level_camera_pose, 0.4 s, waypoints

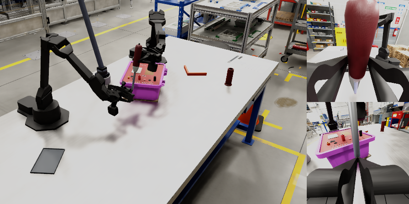R -92 732 1316, 52 31 79, 83 5 -56, 2. L -64 577 1350, -63 9 -77, -77 0 63, 34. Camera 852, 2 52 86, 100 -3 0
R477683579552531579583505444002 L484644588437509423423500563034

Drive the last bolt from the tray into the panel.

R477682579552531579582505444000 L484644588437509423423500563024
